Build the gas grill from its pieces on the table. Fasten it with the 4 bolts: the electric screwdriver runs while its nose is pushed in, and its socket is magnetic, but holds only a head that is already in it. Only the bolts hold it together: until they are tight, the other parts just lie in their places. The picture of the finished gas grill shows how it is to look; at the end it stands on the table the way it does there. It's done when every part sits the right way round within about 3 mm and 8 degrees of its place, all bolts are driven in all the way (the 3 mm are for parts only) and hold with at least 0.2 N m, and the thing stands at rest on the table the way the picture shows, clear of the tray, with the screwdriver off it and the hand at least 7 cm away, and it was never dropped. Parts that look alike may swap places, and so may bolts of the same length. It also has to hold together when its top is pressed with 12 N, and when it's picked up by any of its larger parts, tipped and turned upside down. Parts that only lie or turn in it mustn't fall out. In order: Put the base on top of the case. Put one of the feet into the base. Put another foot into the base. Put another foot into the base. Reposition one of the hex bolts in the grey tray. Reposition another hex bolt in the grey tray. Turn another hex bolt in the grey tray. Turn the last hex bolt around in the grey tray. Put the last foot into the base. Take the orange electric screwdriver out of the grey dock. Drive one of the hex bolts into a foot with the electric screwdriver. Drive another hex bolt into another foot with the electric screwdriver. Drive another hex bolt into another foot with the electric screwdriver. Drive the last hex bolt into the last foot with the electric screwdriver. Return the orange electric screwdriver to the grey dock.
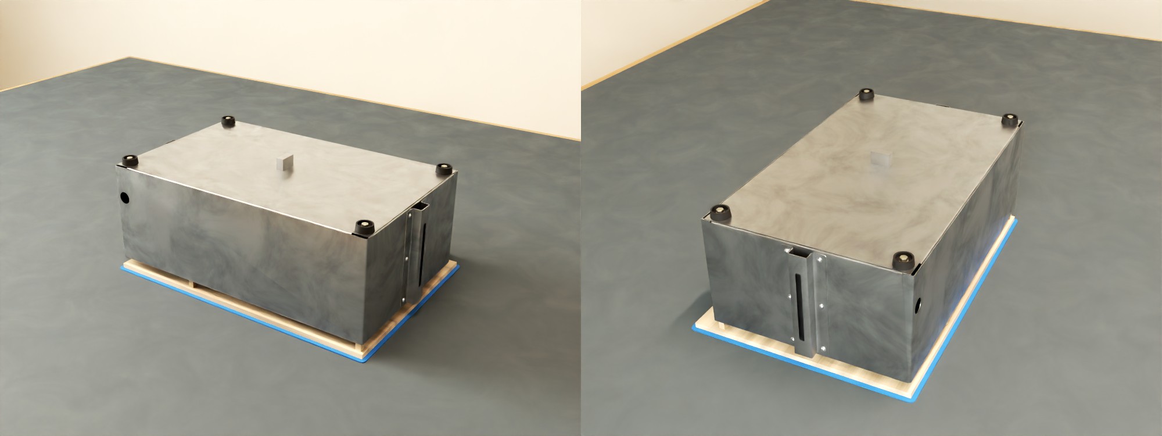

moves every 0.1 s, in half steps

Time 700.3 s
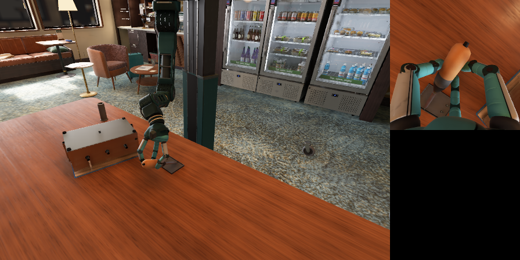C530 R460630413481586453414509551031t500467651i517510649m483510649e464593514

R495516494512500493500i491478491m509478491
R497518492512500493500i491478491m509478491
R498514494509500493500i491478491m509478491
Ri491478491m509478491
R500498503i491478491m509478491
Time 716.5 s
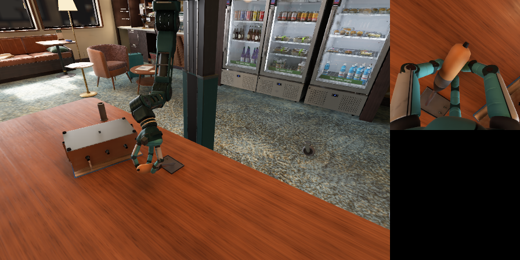C530 R457630408486591461415509551031t500467651i516510648m483510649e461589504

Ri493480493m510478490
Ri493480492m509478490
Ri493480492m509478490
Ri493480492m509478490
Ri493480492m509478490
Ri493480492m510478490
Ri493480492m510478490
Ri493480492m510478490
Ri493480493m510478490
Ri493480493m509478490
Ri493480492m509478490
Ri493480492m509478490
Ri493480492m509478490
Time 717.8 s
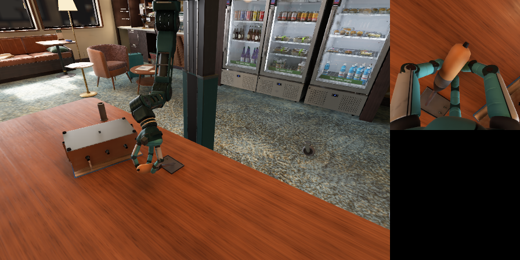C530 R457630408486591461415509551031t500467651i516510648m483510649e461589504

Ri493480492m509478490
Ri493480492m510478490
Ri493480492m510478490
Ri493480492m510478490
Ri493480493m510478490
Ri493480493m509478490
Ri493480492m509478490
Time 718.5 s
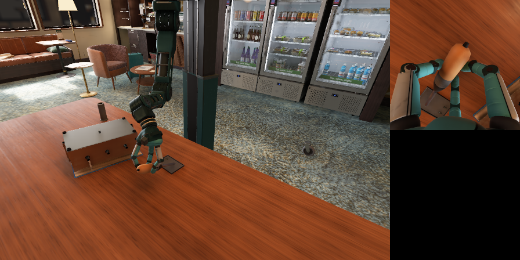C530 R457630408486591461415509551031t500467651i517510648m483510649e461589504

Ri493480492m509478490
Ri493480492m509478490
Ri493480492m509478490
Ri493480492m510478490
Ri493480492m510478490
Ri493480493m510478490
Ri493480493m510478490
Ri493480492m509478490
Ri493480492m509478490
Ri493480492m509478490
Ri493480492m509478490
Ri493480492m510478490
Ri493480492m510478490
Ri493480493m510478490
Ri493480493m510478490
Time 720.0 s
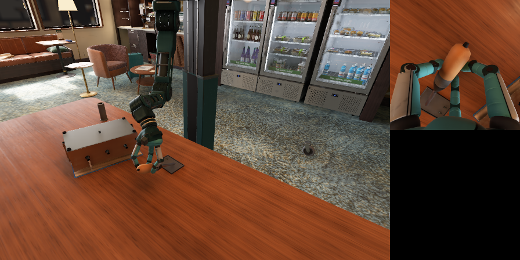C530 R457630408486591461415509551031t500467651i516509648m483510649e461589504

Ri493480492m509478490
Ri493480492m509478490
Ri493480492m509478490
Ri493480492m509478490
Ri493480492m509478490
Ri493480492m510478490
Ri493480493m510478490
Ri493480493m510478490
R501494502i493480493m510478490
R501484502i493480492m509478490
R494470502i493480492m509478490
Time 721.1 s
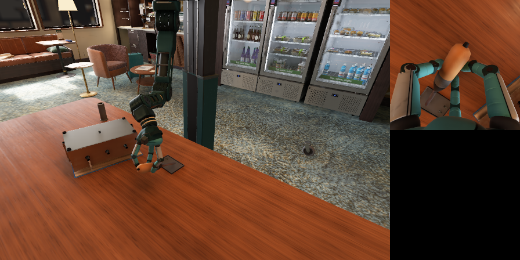C530 R457629408486591461415509551031t500467651i517510648m483510649e461589504

R482456504494498502500i493480492m509478490
R467446506485496504500i493480492m509478490
R446442509478494507500i493480492m509478490
R430442512473492511500i493480493m510478490
R424446514473490511500i493479492m510478490
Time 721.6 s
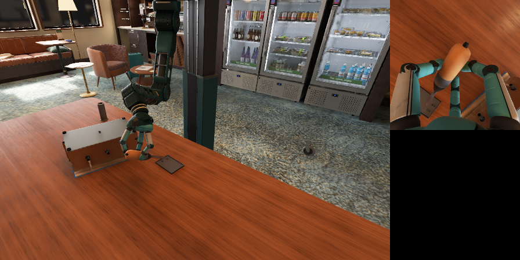C530 R445615409483583446412512546031t500467651i516509648m483510649e457590508

R422448514472490510500i493479492m510478490
R420448512473490508500i493480492m509478490
R422446511475492510500i493480492m509478490
R422442511476492509500i493480492m509478490
R423440510475492507500i493480492m509478490
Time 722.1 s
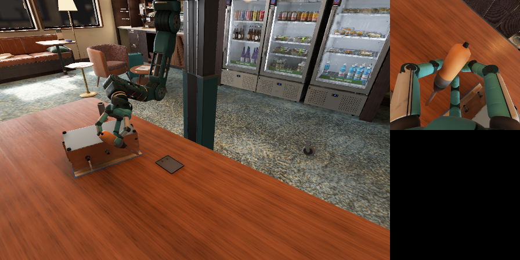C530 R424600412483565426407514534031t500467651i516509648m483510649e449590512

R425438511475494507500i493479492m510478490
R426440513476496509500t500536481i493479492m510478490
R426440516475496510500i493479492m510478490
R426442516475496510500i493479492m509478490
R424444517474496513500i493479492m509478490
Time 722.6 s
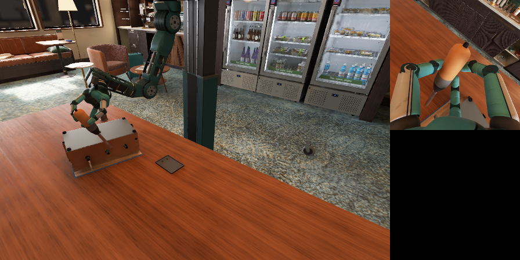C530 R403583414483543411404514525031t500467651i516509648m483510649e438587513

R419448521474496516500i493479492m509478490
R417458525474494516500i493479492m509478490
R414466527472494517500i493479492m509478490
R415476532471494518500i493479492m509478490
R428488532475494517500i493479492m509478490
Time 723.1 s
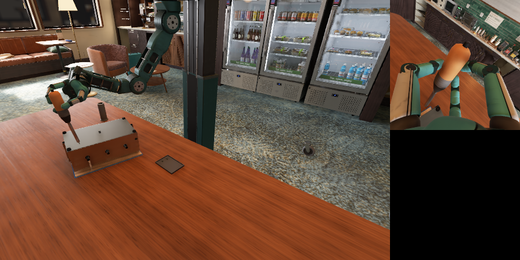C530 R380572421484515402402504517031t500467651i516509648m483510649e425581514

R451508526483496511500i493479492m509478490
R474522516489498506500i493479492m509478490
R489524506i493479492m509478490
R500516500i493479492m509478490
R503508500i493479492m509478490
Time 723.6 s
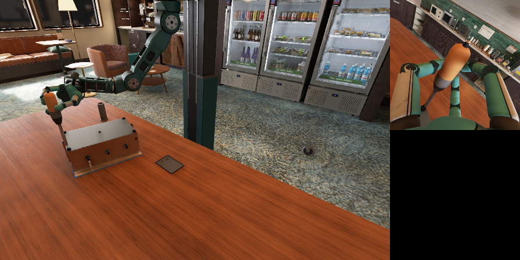C530 R372576424486505401401500515030t500467651i516509648m483510648e421579516

Ri493479492m509478490
Ri493479492m509478490
R500498500i493479492m509478491
Ri493479492m509478491
Ri493479492m509478491
Ri493479492m509478490
Ri493479492m509478490
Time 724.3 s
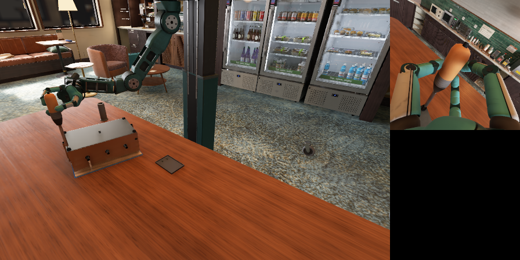C530 R372576424485505401401500515031t500467651i516509648m483510648e421579516

Ri493479492m509478490
Ri493479492m509478491
Ri493479492m509478491
Ri493479492m509478491
Ri493479492m509478491
Ri493479492m509478490
Ri493479492m509478490
Ri493479492m509478491
Ri493479492m509478491
Ri493479492m509478491
Ri493479492m509478491
Ri493479492m509478491
Ri493479492m509478491
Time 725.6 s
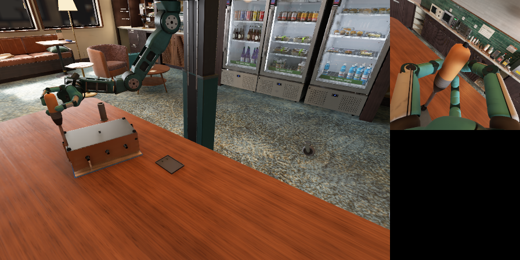C530 R372576424485505401401500515031t500467651i516509648m483510649e421579516

Ri493479492m509478491
Ri493479492m509478491
Ri493479492m509478491
Ri493479492m509478491
Ri493479492m509478491
Ri493479492m509478491
Ri493479492m509478491
Ri493479492m509478491
Ri493479492m509478491
Ri493479492m509478491
Ri493479492m509478491
Ri493479492m509478491
Ri493479492m509478491
Ri493479492m509478491
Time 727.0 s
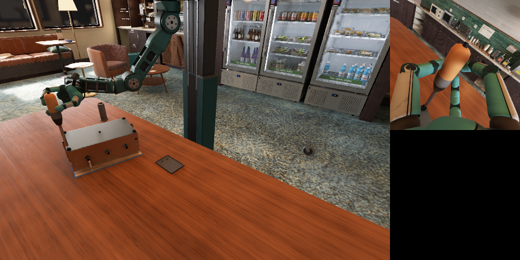C530 R372576424485505401401500515031t500467651i516509648m483510649e421579516

Ri493479492m509478491
Ri493479492m509478491
Ri493479492m509478491
Ri493479492m509478491
Ri493479492m509478491
Ri493479492m509478491
Ri493479492m509478491
Ri493479492m509478491
Ri493479492m509478491
Ri493479492m509478491
Ri493479492m509478491
Ri493479492m509478491
Ri493479492m509478491
Ri493479492m509478491
Ri493479492m509478491
Ri493479492m509478491
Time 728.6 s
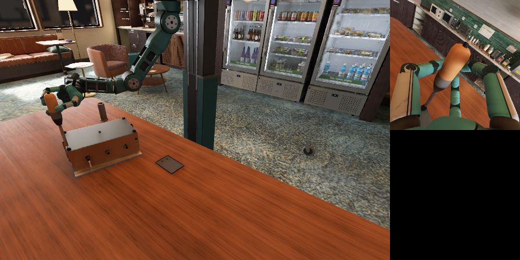C530 R372576424485505401401500515031t500467651i516509648m483510649e421579516

Ri493479492m509478491
Ri493479492m509478491
Ri493479492m509478491
Ri493479492m509478491
Ri493479492m509478491
Ri493479492m509478491
Ri493479492m509478491
Ri493479492m509478491
Ri493479492m509478491
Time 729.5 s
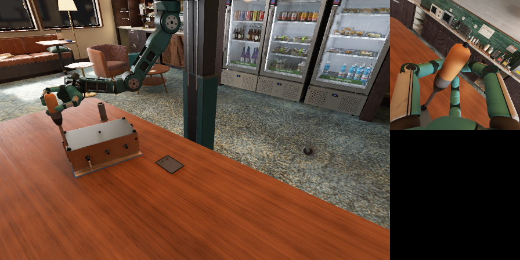C530 R372576424485505401401500515031t500467651i516509648m483510649e421579516

Ri493479492m509478491
Ri493479492m509478491
Ri493479492m509478491
Ri493479492m509478491
Ri493479492m509478491
R501500502i493479492m509478491
R502504503i493479492m509478491
R502506503i493479492m509478491
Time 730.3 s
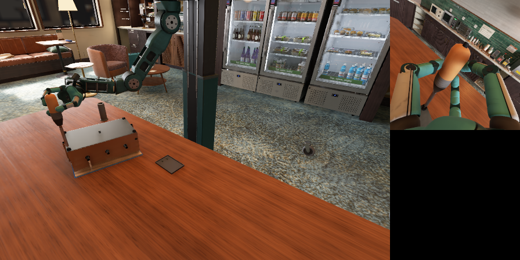C530 R372577425485505401401500515031t500467651i516509648m483510649e421579516

R502504503i493479492m509478491
R501502502i493479492m509478491
Ri493479492m509478491
Ri493479492m509478491
Ri493479492m509478491
Ri493479492m509478491
Ri493479492m509478491
Ri493479492m509478491
Ri493479492m509478491
Ri493479492m509478491
Ri493479492m509478491
Ri493479492m509478491
Ri493479492m509478491
Ri493479492m509478491
Ri493479492m509478491
Ri493479492m509478491
Ri493479492m509478491
Ri493479492m509478491
Ri493479492m509478491
Ri493479492m509478491
Ri493479492m509478491
Ri493479492m509478491
Ri493479492m509478491
Ri493479492m509478491
Ri493479492m509478491
Ri493479492m509478491
Ri493479492m509478491
Ri493479492m509478491
Ri493479492m509478491
Ri493479492m509478491
Ri493479492m509478491
Ri493479492m509478491
Ri493479492m509478491
Ri493479492m509478491
Ri493479492m509478491
Ri493479492m509478491
Ri493479492m509478491
Ri493479492m509478491
Ri493479492m509478491
Ri493479492m509478491
Ri493479492m509478491
Ri493479492m509478491
Ri493479492m509478491
Ri493479492m509478491
Ri493479492m509478491
Ri493479492m509478491
R501500502i493479492m509478491
Ri493479492m509478491
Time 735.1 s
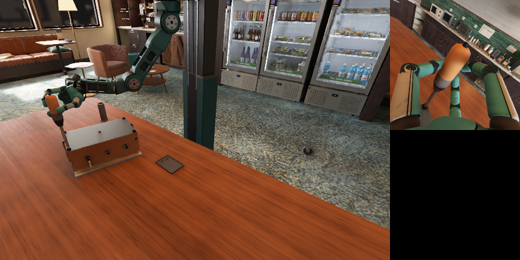C530 R373578425485505401401500515030t500467651i516509648m483510649e421579516

R501502502i493479492m509478491
Ri493479492m509478491
R500500500i493479492m509478491
Ri493479492m509478491
Ri493479492m509478491
R500498503i493479492m509478491
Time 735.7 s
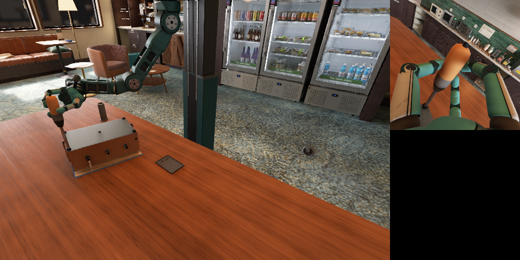C530 R373578425485505401401500515030t500467651i516509648m483510649e421579516

Ri493479492m509478491
R500500503i493479492m509478491
Ri493479492m509478491
R501502502i493479492m509478491
Ri493479492m509478491
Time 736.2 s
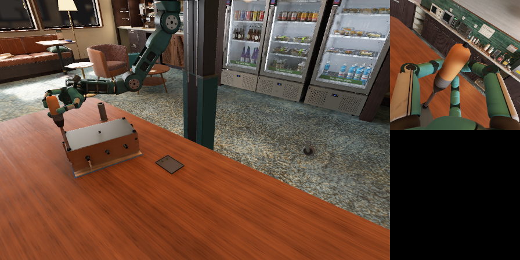C530 R372579425485505401401500515030t500467651i516509648m483510649e421580516

Ri493479492m509478491
R500500500i493479492m509478491
Ri493479492m509478491
R500500500i493479492m509478491
R501500502i493479492m509478491
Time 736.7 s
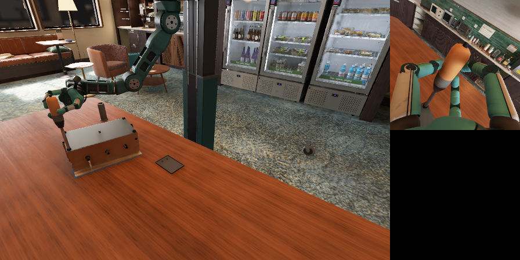C530 R372579425485505401401500515030t500467651i516509648m483510649e421580516

Ri493479492m509478491
Ri493479492m509478491
Ri493479492m509478491
Ri493479492m509478491
Ri493479492m509478491
Ri493479492m509478491
Ri493479492m509478491
Ri493479492m509478491
Ri493479492m509478491
Ri493479492m509478491
Ri493479492m509478491
Ri493479492m509478491
Ri493479492m509478491
Ri493479492m509478491
Ri493479492m509478491
Ri493479492m509478491
Ri493479492m509478491
Ri493479492m509478491
Ri493479492m509478491
Ri493479492m509478491
Ri493479492m509478491
Ri493479492m509478491
Ri493479492m509478491
Ri493479492m509478491
Ri493479492m509478491
Ri493479492m509478491
Ri493479492m509478491
Ri493479492m509478491
Ri493479492m509478491
Ri493479492m509478491
Ri493479492m509478491
Ri493479492m509478491
Ri493479492m509478491
Ri493479492m509478491
Ri493479492m509478491
Ri493479492m509478491
Ri493479492m509478491
Ri493479492m509478491
Ri493479492m509478491
Ri493479492m509478491
Ri493479492m509478491
Ri493479492m509478491
Ri493479492m509478491
Ri493479492m509478491
Ri493479492m509478491
Ri493479492m509478491
Ri493479492m509478491
Ri493479492m509478491
Ri493479492m509478491
Ri493479492m509478491
Ri493479492m509478491
Ri493479492m509478491
Ri493479492m509478491
Ri493479492m509478491
Ri493479492m509478491
Ri493479492m509478491
Ri493479492m509478491
Ri493479492m509478491
Ri493479492m509478491
Ri493479492m509478491
Ri493479492m509478491
Ri493479492m509478491
Ri493479492m509478491
Ri493479492m509478491
Ri493479492m509478491
Ri493479492m509478491
Ri493479492m509478491
Ri493479492m509478491
Ri493479492m509478491
Ri493479492m509478491
Ri493479492m509478491
Ri493479492m509478491
Ri493479492m509478491
Ri493479492m509478491
Ri493479492m509478491
Ri493479492m509478491
Ri493479492m509478491
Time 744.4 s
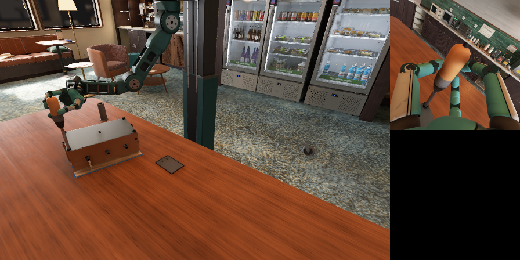C530 R372580425485505401401500515030t500467651i516509648m483510649e421580516

Ri493479492m509478491
Ri493479492m509478491
Ri493479492m509478491
Ri493479492m509478491
Ri493479492m509478491
Ri493479492m509478491
Ri493479492m509478491
Ri493479492m509478491
Ri493479492m509478491
Ri493479492m509478491
Ri493479492m509478491
Ri493479492m509478491
Ri493479492m509478491
Ri493479492m509478491
R500500500i493479492m509478491
R500504500i493479492m509478491
R500508500i493479492m509478491
R501512502i493479492m509478491
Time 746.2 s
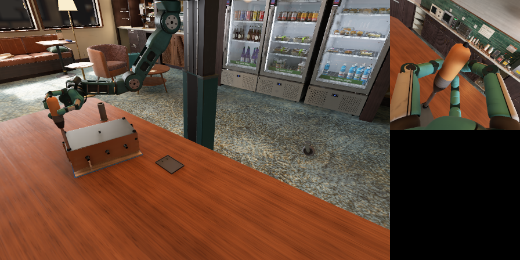C530 R372580425485505401401500515030t500467651i516509648m483510649e421579516

Ri493479492m508478491
R500512500i493479492m508478491
Ri493479492m508478491
Ri493479492m508478491
R502510499i493479492m508478491
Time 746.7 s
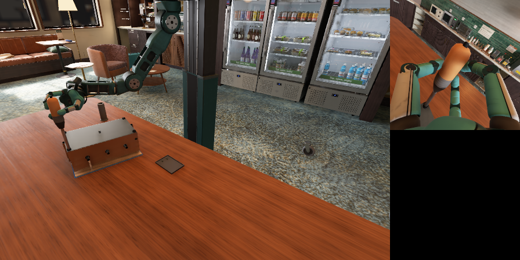C530 R372580425485504401401500515030t500467651i516509648m483510648e421579516

R502512499i493479492m508478491
Ri492479492m508478491
R500512500i492479492m508478491
Ri492479492m508478491
R500512500i492479492m508478491
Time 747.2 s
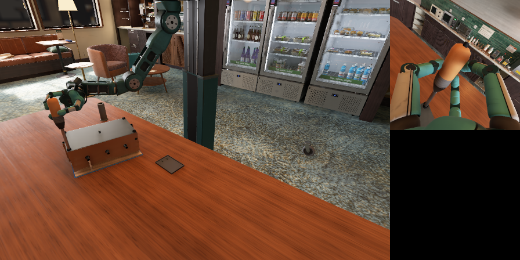C530 R372581425485504401401500515030t500467651i516509648m483510648e421579516

Ri492479492m508479491
Ri492479492m508479491
R500512500i492479492m508479491
Ri492479492m508479492
R502512499i492479492m508479492
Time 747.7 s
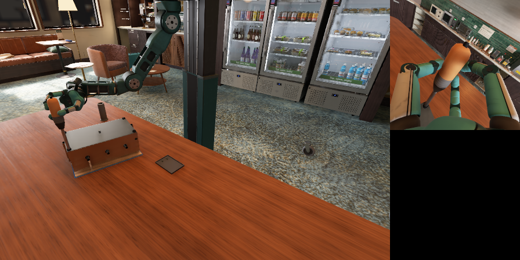C530 R372581425485504401401500515030t500467651i516509648m483510648e421579516

Ri492479491m508479491
R500514500i492479491m508479491
Ri492479492m508479492
Ri492479492m508479491
Ri492479492m508478491
